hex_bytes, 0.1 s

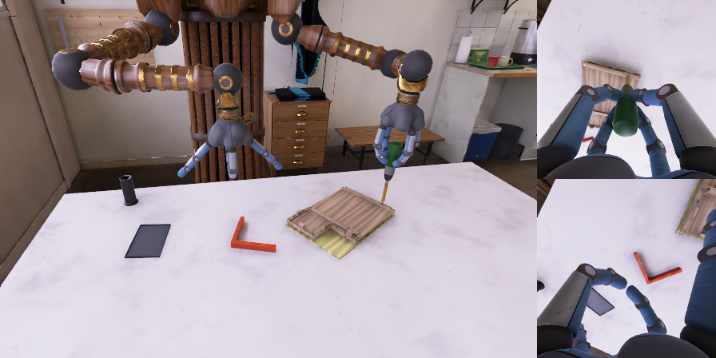R -106 460 864, 0 100 0, 19 0 -98, 5, tips 0 -13 163, 146 0 157, 0 12 163, -146 0 158. L 399 428 928, -3 100 1, 98 3 22, 30, tips 0 25 178, 25 0 178, 0 -24 178, -23 1 178. Base. Camera 629, 1 48 88, 100 -1 0

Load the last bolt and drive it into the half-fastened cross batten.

800800800800800800F92800800800800800800800800800800800800800800800800800800ED38008017F4800800800800800800800800800800800800
